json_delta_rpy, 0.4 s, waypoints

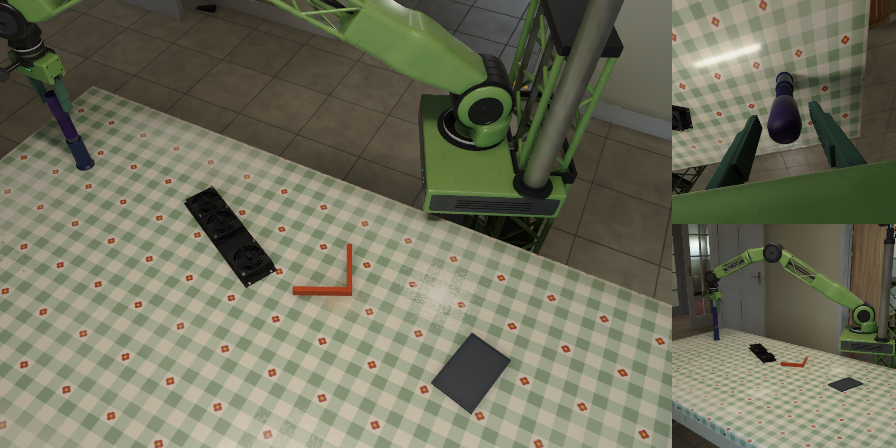R 1073 69 206, 0 0 -100, 91 -41 0, 62. Base. Camera 348 1105 1084, 3 -62 -78, -100 -5 0

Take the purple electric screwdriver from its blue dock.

{"arm": {"position": {"x": -0.7, "y": 0.2, "z": -31.6}}}
